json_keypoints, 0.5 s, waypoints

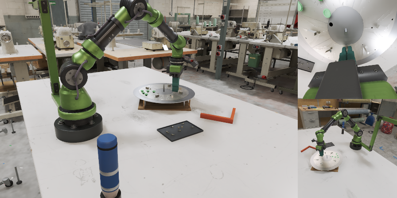R 487 41 74, 0 0 -100, 76 65 0, 6. Camera -172 -743 401, 51 79 -35, 84 -54 1
{"arm": {"points": [486.9, 40.6, 193.9, 477.1, 32.5, 73.9, 496.9, 49.5, 73.9]}}

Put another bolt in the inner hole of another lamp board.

{"arm": {"points": [486.3, 41.6, 189.9, 479.4, 34.4, 69.9, 494.7, 47.5, 69.9]}}
